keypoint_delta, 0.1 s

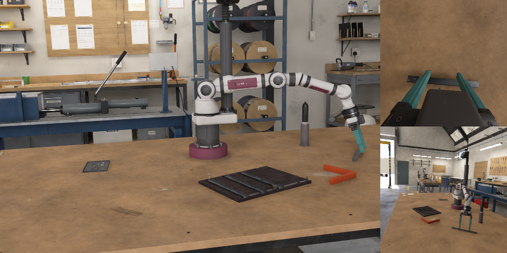R 711 412 1644, 30 94 -16, -46 0 -89, 67. Camera 447, -1 18 98, 100 3 0

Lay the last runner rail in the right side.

R500500499498500497502500505
